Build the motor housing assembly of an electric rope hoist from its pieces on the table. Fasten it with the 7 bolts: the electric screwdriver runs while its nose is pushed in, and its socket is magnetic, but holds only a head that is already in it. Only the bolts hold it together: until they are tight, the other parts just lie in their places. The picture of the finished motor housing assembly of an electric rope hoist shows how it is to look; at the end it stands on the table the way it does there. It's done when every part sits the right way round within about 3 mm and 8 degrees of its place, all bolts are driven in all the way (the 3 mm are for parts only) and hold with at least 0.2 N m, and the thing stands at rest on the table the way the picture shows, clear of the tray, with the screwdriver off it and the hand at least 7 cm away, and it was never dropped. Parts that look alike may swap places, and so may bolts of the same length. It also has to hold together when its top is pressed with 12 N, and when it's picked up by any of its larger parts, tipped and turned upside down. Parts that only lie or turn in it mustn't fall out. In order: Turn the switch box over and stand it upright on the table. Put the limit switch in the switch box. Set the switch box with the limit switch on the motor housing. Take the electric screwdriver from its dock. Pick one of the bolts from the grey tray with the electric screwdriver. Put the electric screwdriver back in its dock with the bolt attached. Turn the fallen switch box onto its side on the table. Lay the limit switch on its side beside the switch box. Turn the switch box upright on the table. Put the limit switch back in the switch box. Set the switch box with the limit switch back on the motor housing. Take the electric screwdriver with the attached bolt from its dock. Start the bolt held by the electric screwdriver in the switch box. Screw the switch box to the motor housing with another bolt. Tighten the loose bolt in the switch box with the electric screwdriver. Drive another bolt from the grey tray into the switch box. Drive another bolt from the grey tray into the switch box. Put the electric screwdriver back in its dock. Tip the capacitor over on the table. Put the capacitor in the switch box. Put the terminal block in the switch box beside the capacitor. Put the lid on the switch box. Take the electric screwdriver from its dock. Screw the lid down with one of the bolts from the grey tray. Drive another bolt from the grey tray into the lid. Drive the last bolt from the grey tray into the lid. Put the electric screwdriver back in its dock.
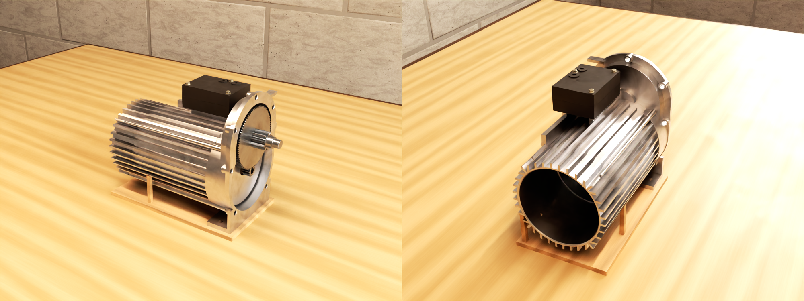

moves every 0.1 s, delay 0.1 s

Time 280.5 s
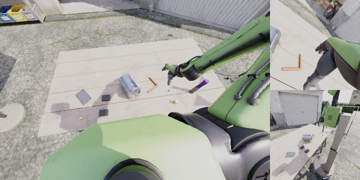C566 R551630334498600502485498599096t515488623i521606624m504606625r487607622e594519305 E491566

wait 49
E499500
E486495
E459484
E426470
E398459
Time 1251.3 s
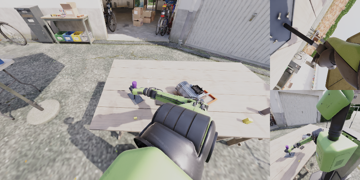C550 R493651386455513588412509454000t511560618i520549619m505544575r491536566e577605306 E452550

hold
hold
hold
hold
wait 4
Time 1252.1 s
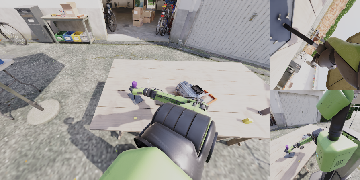C550 R493651386455513589412509454000t511560618i520549619m505544575r491536566e577605306 E452550

hold
R498499503500502500500
R495499507500505500500
R493499510500506500500
R492498511500507500500
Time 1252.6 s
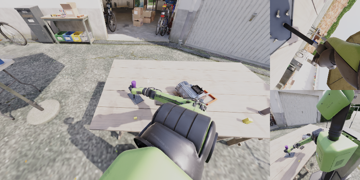C550 R492651389460513590410509458000t511560618i520549619m505544575r491536566e575607306 E452550

R491499510500507500500
R491499509500507501500t509520488
R491499509500506500500
R491499509500506500500
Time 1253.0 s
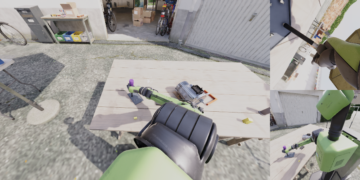C550 R489651394469513594406508468000t511560618i520549619m505544575r491536566e570612305 E452550

R491499510500506500500
R492499510500506500500
R493499505
R494499499
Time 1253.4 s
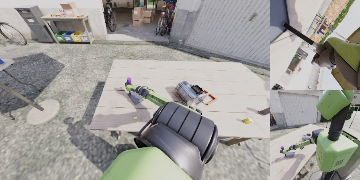C550 R485651398477512597403509476000t511560618i520549619m505544575r491536566e564616305 E452550

R496499496499500500500
R497499497499500500500
hold
R499498499
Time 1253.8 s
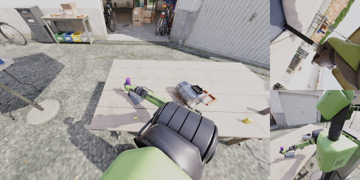C550 R483651397478512597403508477000t511560618i520549619m505544575r491536566e562618304 E452550

hold
hold
R500498499
R500496499
